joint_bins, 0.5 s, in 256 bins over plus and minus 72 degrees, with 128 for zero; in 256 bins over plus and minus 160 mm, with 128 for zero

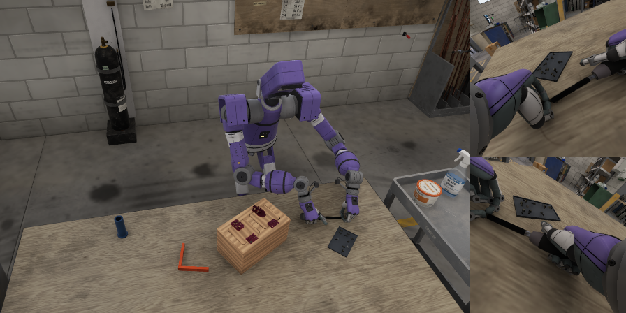R joints 55 -1 -57 85 -6 -76 61, 492 118 -13, 0 12 -99, 100 2 1, 0, tips 65 96 78, 21 30 73, 6 27 61, -11 24 59. L joints 33 41 -10 96 52 -53 9, 508 280 -5, 0 -27 -96, -100 8 -2, 0, tips 18 -39 106, 19 -55 107, 7 -45 64, -10 -42 57. Torso joints 416. Base. Camera 1487 -604 1386, -73 22 -64, 27 96 3

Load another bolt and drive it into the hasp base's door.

132 127 123 125 130 127 133 0 128 128 128 128 128 128 128 128 128 128 128 128 128 128 128 128 128 128 128 0 128 125 127 129 131 127 128 129 131 128 129 131 128 128 128 128
